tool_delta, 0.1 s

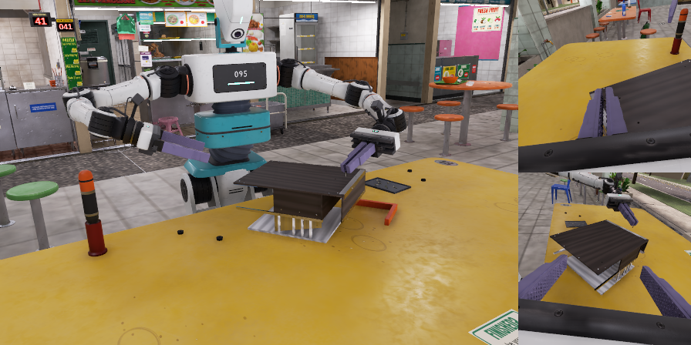R -163 262 1087, 91 36 21, 22 0 -98, 128. L 223 311 1058, -67 33 -67, -71 -2 70, 6. Base. Camera 500, -1 29 96, 100 4 0

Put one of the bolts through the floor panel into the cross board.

R501500500 L504497519500506501494
